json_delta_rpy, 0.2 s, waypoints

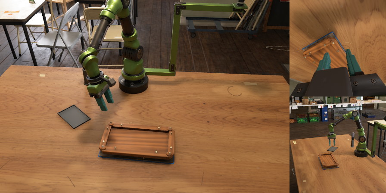R 349 -82 142, 2 25 -97, -93 36 7, 43. Camera 1165 121 830, -79 -4 -61, -6 100 1

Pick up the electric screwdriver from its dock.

{"arm": {"position": {"x": -34.7, "y": -38.3, "z": 12.2}, "rotation": {"roll": -3.2, "pitch": 1.3, "yaw": 0.0}, "grip": 0.48}}
